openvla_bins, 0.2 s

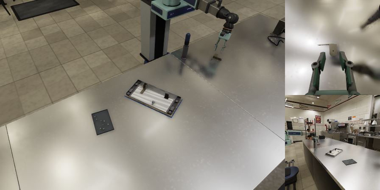R 572 -339 1417, -24 87 44, -81 -43 40, 39. Base. Camera 1647, -1 -67 -74

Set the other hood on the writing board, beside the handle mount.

126 131 130 128 128 128 111 128 128 128
